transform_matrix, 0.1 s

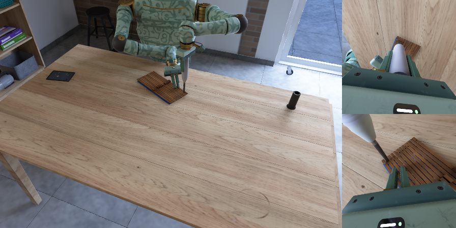R 472 131 29, 70 32 -64, 41 -91 0, 10. L 505 179 184, 0 0 -100, 88 -47 0, 36. Base. Camera 1688 298 948, -72 -12 -68, -17 99 1
right matrix: 0.582 0.408 0.704 0.472 0.258 -0.913 0.317 0.131 0.772 -0.003 -0.636 0.029; gripper: 0.010
left matrix: 0.474 0.881 0.001 0.505 0.881 -0.474 -0.001 0.179 -0.001 0.001 -1.000 0.184; gripper: 0.036
base: 0.000 0.000 0.000

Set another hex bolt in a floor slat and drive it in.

right matrix: 0.582 0.408 0.703 0.473 0.257 -0.913 0.317 0.131 0.771 -0.004 -0.636 0.029
left matrix: 0.474 0.880 -0.001 0.505 0.880 -0.474 -0.003 0.179 -0.003 0.001 -1.000 0.181; gripper: 0.026
